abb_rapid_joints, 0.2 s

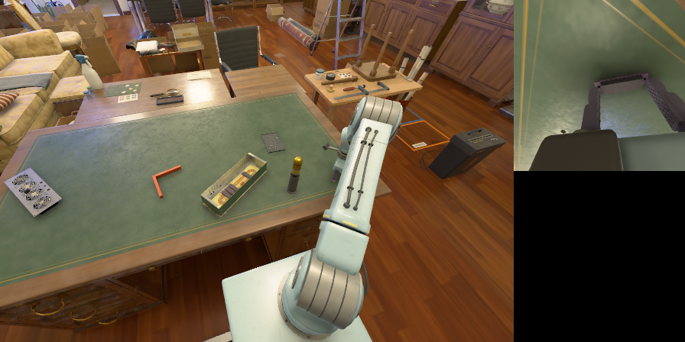R joints 42 62 1 81 -13 43 87, 509 -402 784, -1 0 -100, -66 75 0, 58. Torso joints 544. Base. Camera 14 161 1527, 62 -20 -76, -30 -95 0
MoveAbsJ [42.3,62.1,1.0,80.6,-13.2,43.0,87.2], vmax, fine, tool0;
g_MoveTo 58.4;
Set_torso [543.5];
Set_base [0.0,0.0,0.0];

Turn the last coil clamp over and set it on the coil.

MoveAbsJ [42.2,62.8,0.9,80.5,-12.9,42.3,87.4], vmax, fine, tool0;
g_MoveTo 53.4;
Set_base [0.0,-0.1,0.0];
